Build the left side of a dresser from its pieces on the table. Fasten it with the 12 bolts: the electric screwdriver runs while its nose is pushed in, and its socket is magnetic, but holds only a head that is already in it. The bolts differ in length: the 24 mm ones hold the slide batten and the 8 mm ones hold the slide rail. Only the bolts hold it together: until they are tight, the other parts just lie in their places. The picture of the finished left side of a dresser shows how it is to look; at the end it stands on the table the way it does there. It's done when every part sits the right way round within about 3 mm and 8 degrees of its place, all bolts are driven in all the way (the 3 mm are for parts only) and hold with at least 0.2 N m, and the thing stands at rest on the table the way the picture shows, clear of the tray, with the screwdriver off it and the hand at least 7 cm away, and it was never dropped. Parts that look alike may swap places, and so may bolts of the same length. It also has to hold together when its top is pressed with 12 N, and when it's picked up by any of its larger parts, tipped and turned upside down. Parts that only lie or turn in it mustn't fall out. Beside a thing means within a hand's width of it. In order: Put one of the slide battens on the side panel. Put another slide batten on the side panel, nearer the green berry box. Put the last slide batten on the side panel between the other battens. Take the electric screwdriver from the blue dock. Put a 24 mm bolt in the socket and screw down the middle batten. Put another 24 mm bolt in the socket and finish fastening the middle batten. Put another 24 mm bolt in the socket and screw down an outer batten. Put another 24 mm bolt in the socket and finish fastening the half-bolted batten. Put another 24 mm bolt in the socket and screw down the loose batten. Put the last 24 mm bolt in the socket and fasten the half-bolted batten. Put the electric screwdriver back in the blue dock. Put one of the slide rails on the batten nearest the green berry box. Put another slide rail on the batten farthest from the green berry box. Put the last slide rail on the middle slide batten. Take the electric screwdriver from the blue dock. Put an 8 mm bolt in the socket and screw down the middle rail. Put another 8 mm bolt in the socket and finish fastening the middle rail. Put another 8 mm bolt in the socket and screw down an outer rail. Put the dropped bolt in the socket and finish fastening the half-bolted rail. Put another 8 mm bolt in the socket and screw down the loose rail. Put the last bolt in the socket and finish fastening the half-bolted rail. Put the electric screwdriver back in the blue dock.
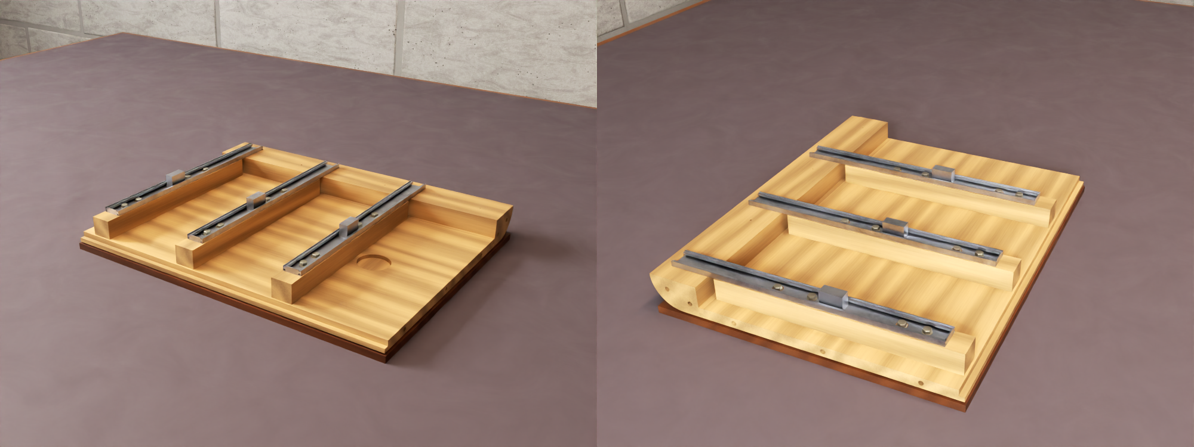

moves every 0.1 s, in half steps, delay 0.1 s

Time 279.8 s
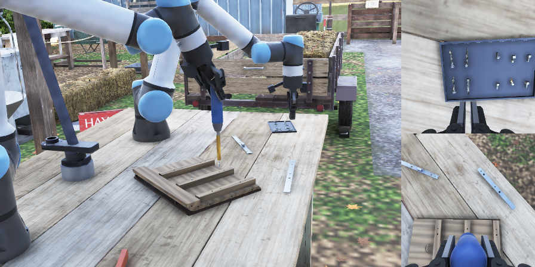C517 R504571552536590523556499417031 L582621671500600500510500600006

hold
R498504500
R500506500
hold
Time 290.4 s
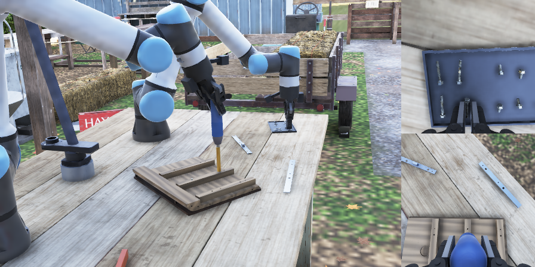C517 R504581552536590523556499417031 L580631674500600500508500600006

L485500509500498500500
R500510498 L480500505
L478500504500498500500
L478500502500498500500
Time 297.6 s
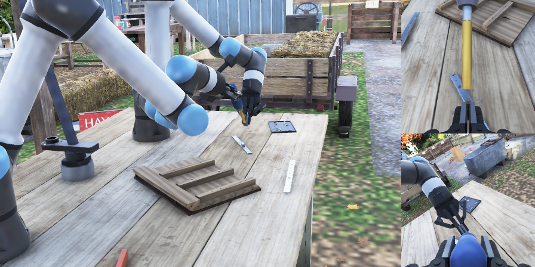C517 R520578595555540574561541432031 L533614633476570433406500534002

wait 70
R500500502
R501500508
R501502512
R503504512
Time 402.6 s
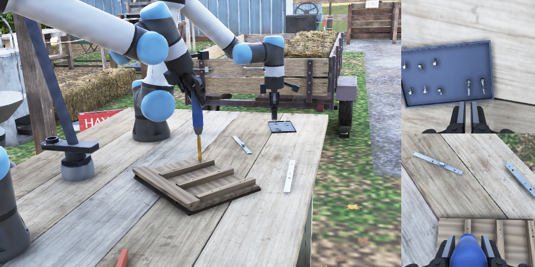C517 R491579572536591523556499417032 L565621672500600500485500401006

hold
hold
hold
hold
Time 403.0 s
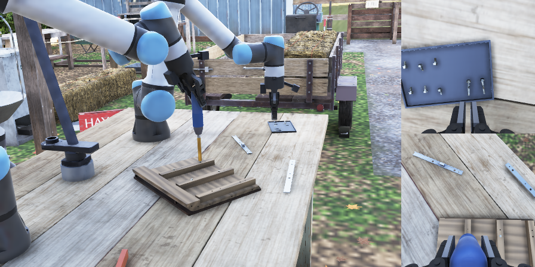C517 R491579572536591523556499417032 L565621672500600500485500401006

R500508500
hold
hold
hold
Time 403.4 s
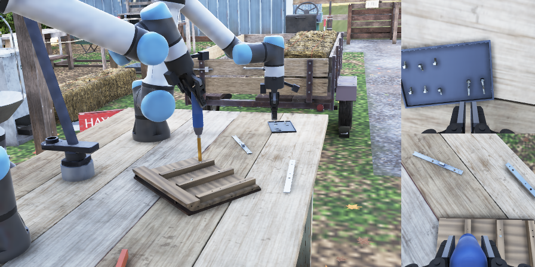C517 R491579572536591523556499417032 L565621672500600500485500401006

R500508498
hold
hold
hold
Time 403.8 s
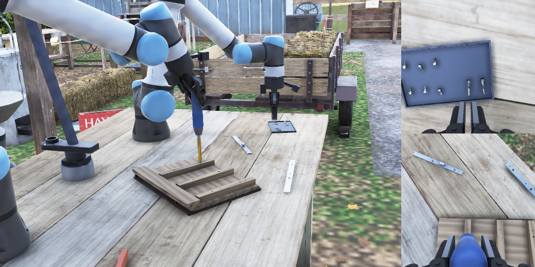C517 R491580572535591523556499417032 L565621672500600500485500401006

R500508500
hold
hold
hold
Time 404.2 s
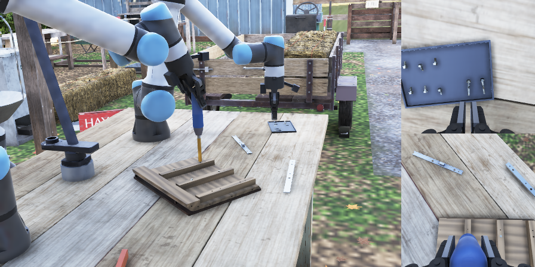C517 R491580572535591523556499417032 L565621672500600500485500401006

R500508500
hold
hold
hold
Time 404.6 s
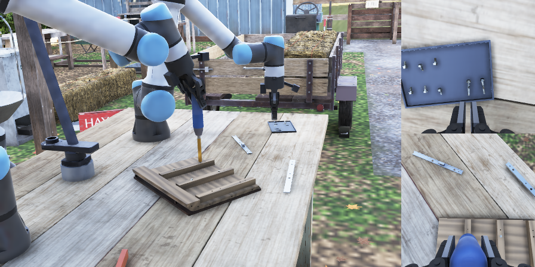C517 R491580572535591523556499417032 L565621672500600500485500401006

R500508500
hold
hold
hold
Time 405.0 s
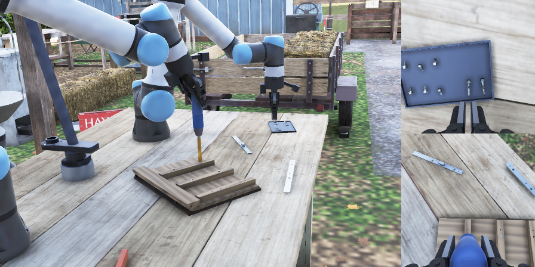C517 R491580572535591523556499417032 L565621672500600500485500401006

R500508498
hold
hold
hold
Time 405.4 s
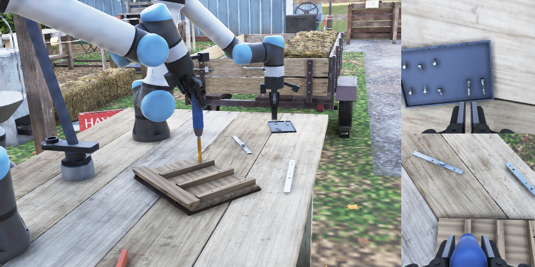C517 R491580572535591523556499417032 L565621672500600500485500401006

R500508500
hold
hold
hold
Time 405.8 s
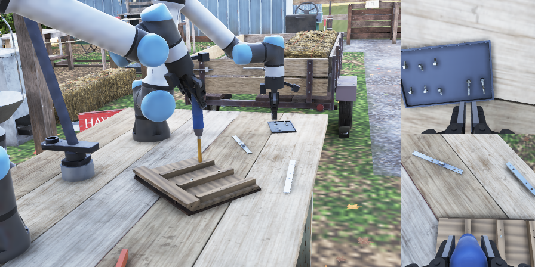C517 R491581572535591523556499417032 L565621672500600500485500401006

hold
R500508500 L500506498
L504516498
L506526498500500502500
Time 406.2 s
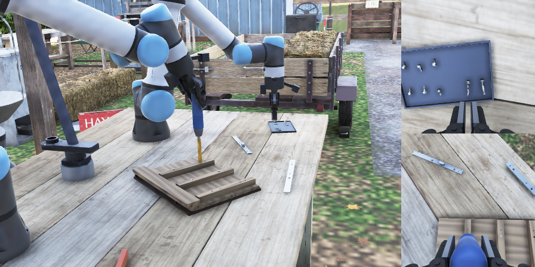C517 R491581572535591523556499417032 L565622672500600500485500401006

L508534499
L510532499
L506524500
L502512500
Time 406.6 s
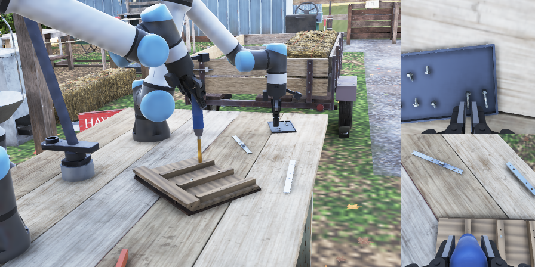C517 R491581572535591523556499417032 L567628672499600500485500401006

L500508500
L500506500
R498508498 L500506500
R498508498500502500500 L500506500
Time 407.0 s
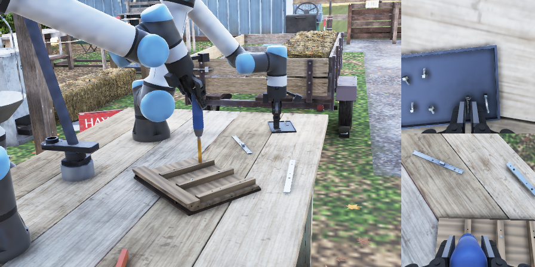C517 R491581572535591523557499418032 L567630672499600500485500401006

L498506502500498500500
L502504500
R500508500 L508502499500498500500
L516500497500496500500
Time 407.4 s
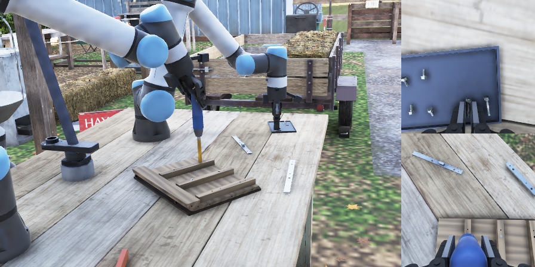C517 R491581572536591523556499417032 L568631672500600500486500401006

L522500494500496500500
L524500494500496500500
L524500496500494500500
L524500498500494498500
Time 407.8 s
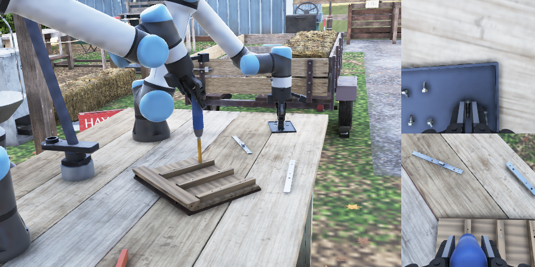C517 R491581572536591523556499417032 L572631671499600500489500401006

L524500498500494500500
L526498498500494500500
L526500496500494500500
L522502498
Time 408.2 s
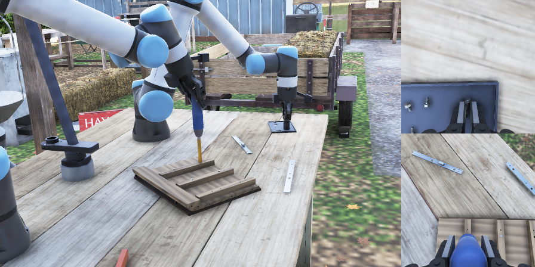C517 R491581572536591523556499417032 L578631670499600500494500400006

L516502499
L512502499500498498500
L508504499
L506504500500500500500
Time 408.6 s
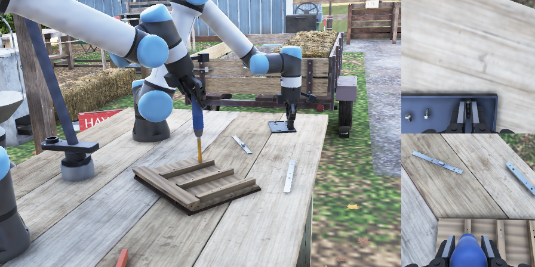C517 R491581572536591523556499417032 L581631670500600500495500400006

hold
L502504500500500500495
hold
hold
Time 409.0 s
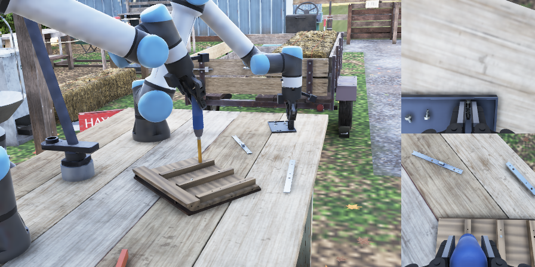C517 R491581572536591523556499417032 L581631670499600500495500400001

L502498500
hold
L502504500
hold
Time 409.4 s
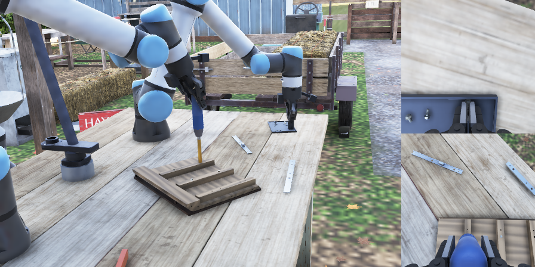C517 R491581572536591523556499417032 L581631670499600500495500400001

R500510500
hold
hold
hold
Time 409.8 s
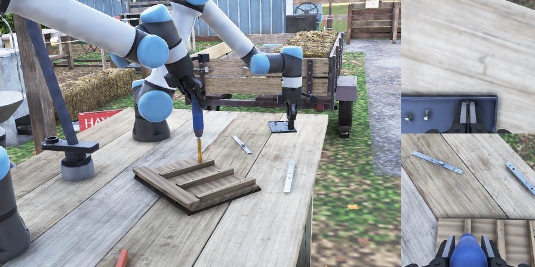C517 R491581572536591523556499417032 L581631670499600500495500400001

hold
hold
hold
hold
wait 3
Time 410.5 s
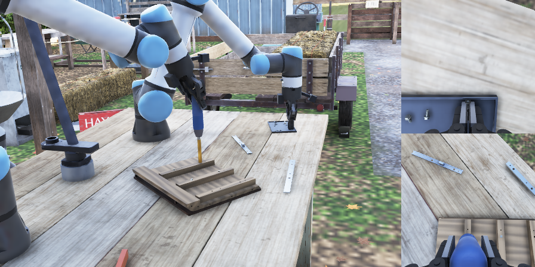C517 R491581572536591523556499417032 L581631670499600500495500400002

hold
hold
hold
hold
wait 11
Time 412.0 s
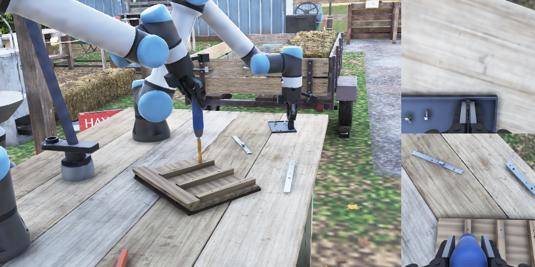C517 R491581572536591523556499417032 L581631670499600500495500400002

R498506500
R498502500 L502500500
R498498500 L500496498
R502488500502500500500 L496482496498504498500
R504476502504500500500 L489468493496510496500
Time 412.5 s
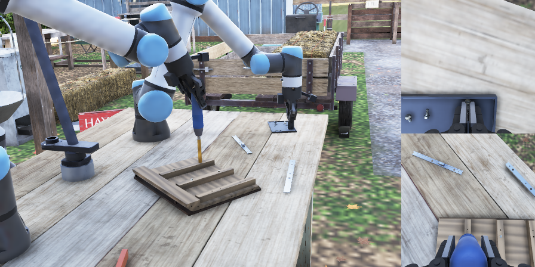C517 R491580572536591523556499417032 L581631670500600500495500400000

R517458511514500495500 L477458484491522493500
R529454520524500492500 L466454474485534491500
R546462531535500488500 L457458465479546487500
R559470542547500483500 L451466459475554486500
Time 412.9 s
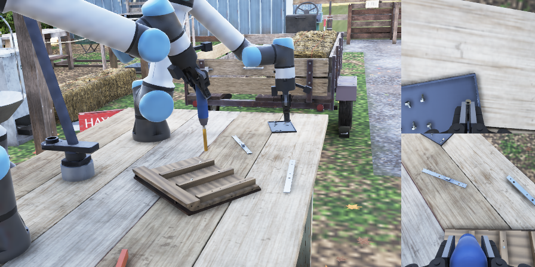C517 R496572576539585534556507417032 L575621666505599491475493404002

R569484547555500482500 L447472456475558484500
R572498551557500480500 L447478456473560484500
R568516551553500480500 L445482456473560484500
R560528550547500483500 L445484456473560484500
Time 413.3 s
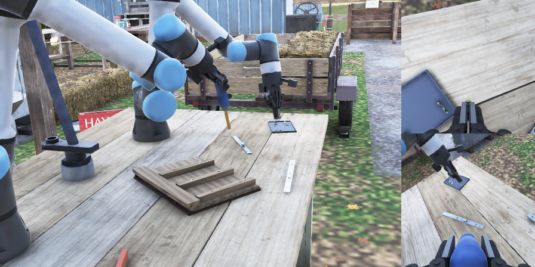C517 R511570586550560562558530424032 L564616656509595470435482426002

R545534543533498488500 L445484456473562484500
R530532534522498492500 L445486456473562484500
R518522523512500495500 L445490454473562484500
R507512514 L445494454473560486500
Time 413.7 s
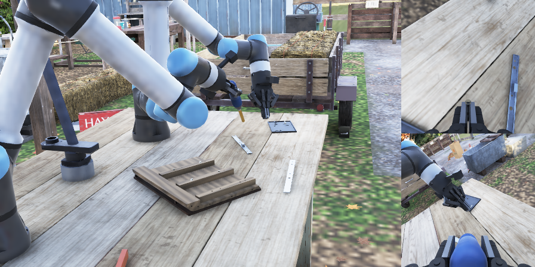C517 R520577595554542573561541432032 L551613646502586449407483467002

R502504506 L445496454473560486500
R500502502 L443500456473560486500
L447506460475556488500
R500500500 L456510467479546489500
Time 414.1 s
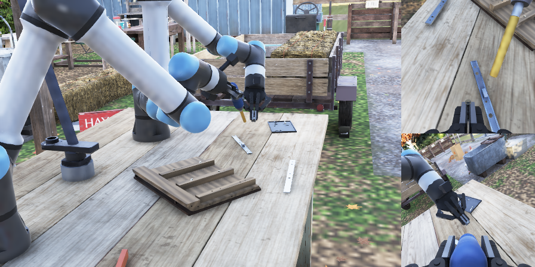C517 R521578596554541574561541432032 L539612637486576436401493512002

L468510478485532493500
R500500500502500500500 L483508487492518497500
L492504495496508498500
L496502498
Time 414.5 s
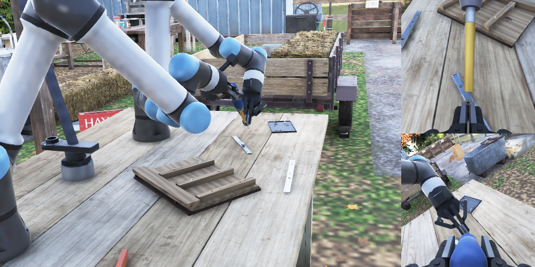C517 R521578596554541574561541432032 L533614632476570433406499533002

hold
hold
L502502500
hold
L500500500
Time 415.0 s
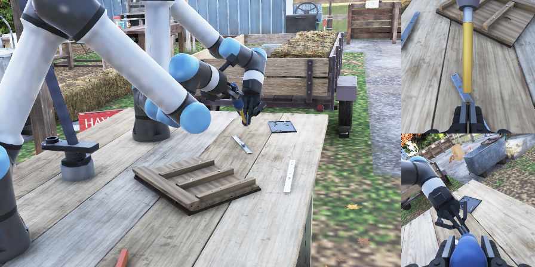C517 R521578596554541574561541432032 L533614632476570433406500533002

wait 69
R500498502
R502500506
R503502508 L500498500
R503504510
